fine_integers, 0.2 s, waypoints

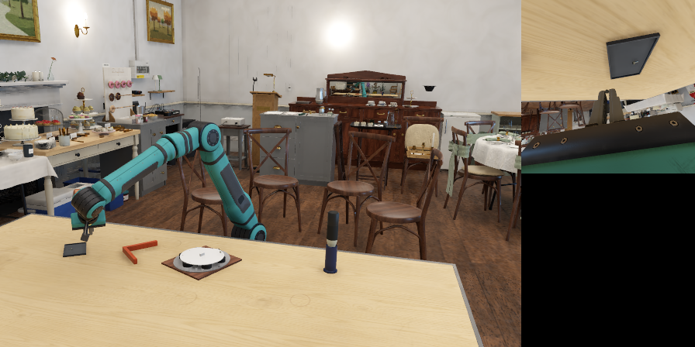R 444 -664 73, -69 -17 -71, 25 -97 -1, 6. Base. Camera 2099 -322 671, -96 17 -23, 18 98 2
44405,-66422,7269,27973,3622,-11642,608,0,0,0

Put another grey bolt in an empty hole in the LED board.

46230,-59949,7760,28799,4890,-8788,14,0,-5,-1
